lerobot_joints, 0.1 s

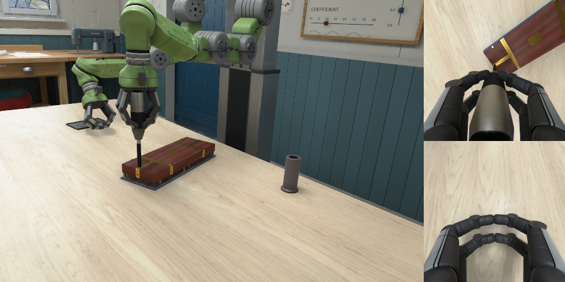R joints 7 -3 68 25 74 -115 32, 541 -107 28, 0 59 -81, 100 1 0, 0, tips 18 -6 130, 18 5 130, -18 6 131, -18 -6 130. L joints 15 36 46 28 56 -141 23, 635 341 172, 1 -2 -100, -96 29 -2, 12, tips 19 13 145, 18 -15 145, -18 -12 144, -18 11 144. Torso joints 654. Base. Camera 1059 1119 423, -62 -71 -32, -76 64 5
{"right_j1.pos": 7.0, "right_j2.pos": -3.1, "right_j3.pos": 67.7, "right_j4.pos": 24.8, "right_j5.pos": 73.7, "right_j6.pos": -114.6, "right_j7.pos": 31.6, "right_grip.pos": 0, "right_thumb_x.pos": 18.2, "right_thumb_y.pos": -6.1, "right_thumb_z.pos": 129.7, "right_index_x.pos": 18.4, "right_index_y.pos": 5.1, "right_index_z.pos": 130.0, "right_middle_x.pos": -18.4, "right_middle_y.pos": 6.2, "right_middle_z.pos": 130.7, "right_ring_x.pos": -18.4, "right_ring_y.pos": -6.3, "right_ring_z.pos": 130.5, "left_j1.pos": 15.0, "left_j2.pos": 35.6, "left_j3.pos": 45.9, "left_j4.pos": 28.5, "left_j5.pos": 55.7, "left_j6.pos": -141.3, "left_j7.pos": 23.2, "left_grip.pos": 10, "left_thumb_x.pos": 18.7, "left_thumb_y.pos": 13.4, "left_thumb_z.pos": 144.6, "left_index_x.pos": 18.4, "left_index_y.pos": -14.6, "left_index_z.pos": 144.6, "left_middle_x.pos": -18.4, "left_middle_y.pos": -12.1, "left_middle_z.pos": 143.7, "left_ring_x.pos": -18.4, "left_ring_y.pos": 11.4, "left_ring_z.pos": 143.7, "t1.pos": 653.5, "forward.pos": 0.0, "left.pos": 0.0, "turn_left.pos": 0.0}

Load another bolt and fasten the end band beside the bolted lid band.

{"right_j1.pos": 7.0, "right_j2.pos": -3.0, "right_j3.pos": 67.6, "right_j4.pos": 24.8, "right_j5.pos": 73.7, "right_j6.pos": -114.7, "right_j7.pos": 31.6, "right_grip.pos": 0, "right_thumb_x.pos": 18.2, "right_thumb_y.pos": -5.0, "right_thumb_z.pos": 128.9, "right_index_x.pos": 18.4, "right_index_y.pos": 3.0, "right_index_z.pos": 128.8, "right_middle_x.pos": -18.4, "right_middle_y.pos": 2.8, "right_middle_z.pos": 129.1, "right_ring_x.pos": -18.4, "right_ring_y.pos": -2.7, "right_ring_z.pos": 129.0, "left_j1.pos": 15.0, "left_j2.pos": 35.7, "left_j3.pos": 45.2, "left_j4.pos": 28.7, "left_j5.pos": 55.4, "left_j6.pos": -140.7, "left_j7.pos": 22.7, "left_grip.pos": 0, "left_thumb_x.pos": 15.8, "left_thumb_y.pos": -5.5, "left_thumb_z.pos": 134.7, "left_index_x.pos": 28.4, "left_index_y.pos": 12.4, "left_index_z.pos": 130.6, "left_middle_x.pos": -9.4, "left_middle_y.pos": 9.9, "left_middle_z.pos": 132.7, "left_ring_x.pos": -9.4, "left_ring_y.pos": -11.5, "left_ring_z.pos": 130.9, "t1.pos": 653.3, "forward.pos": 0.0, "left.pos": 0.0, "turn_left.pos": 0.0}
